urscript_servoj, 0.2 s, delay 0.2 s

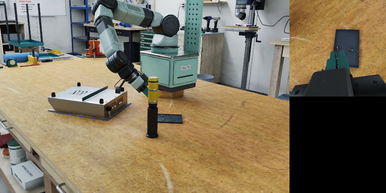R joints 11 72 48 102 -16 49 -115, 307 232 851, -60 34 -72, 50 87 0, 9. Camera 1094 1133 1217, -61 -74 -29, -78 63 1
servoj([0.1954, 1.2552, 0.8308, 1.7734, -0.2798, 0.8624, -2.0039])
rq_move(230)

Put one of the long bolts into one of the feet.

servoj([0.1466, 1.4364, 0.8243, 1.6894, -0.2854, 0.9215, -2.0865])
rq_move(229)
